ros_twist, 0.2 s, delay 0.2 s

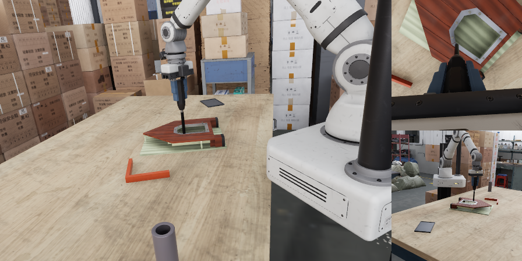R 595 229 188, 0 0 -100, 27 -96 0, 30. Base. Camera -352 619 427, 85 -40 -34, -45 -89 -8

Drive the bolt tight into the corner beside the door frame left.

twist: {linear: {x: -0.004, y: 0.000, z: 0.020}, angular: {x: 0.00, y: 0.01, z: 0.04}}
gripper: {position: 0.000}
cmd_vel: {linear: {x: 0.000, y: 0.000}, angular: {z: 0.00}}
